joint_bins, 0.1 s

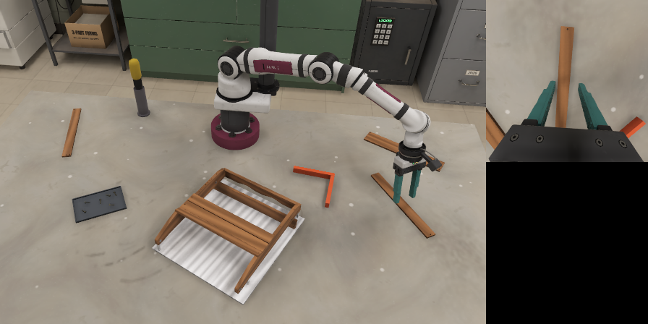R joints -66 71 41 -28 70 -159, 269 540 47, 18 10 -98, 50 -87 1, 46. Camera 1176 186 997, -72 -10 -69, -13 99 0

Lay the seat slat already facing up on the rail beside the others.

128 131 126 129 127 128 147
